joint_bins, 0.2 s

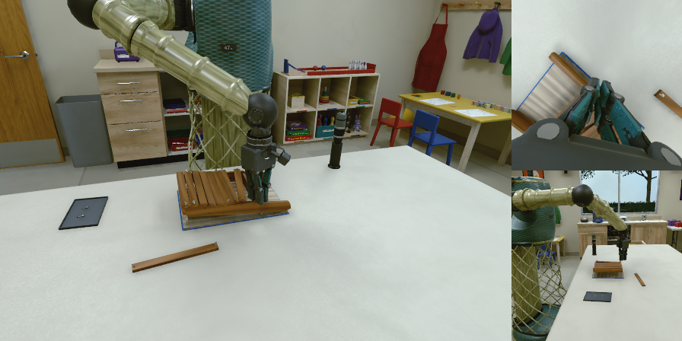R joints 94 15 61 89 95 62 -147, 744 74 83, 0 0 -100, 64 -77 0, 5. Torso joints 736. Base. Camera 1463 4 517, -89 8 -45, 8 100 2

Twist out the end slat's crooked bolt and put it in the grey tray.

128 128 128 128 128 128 128 0 128 128 128 128
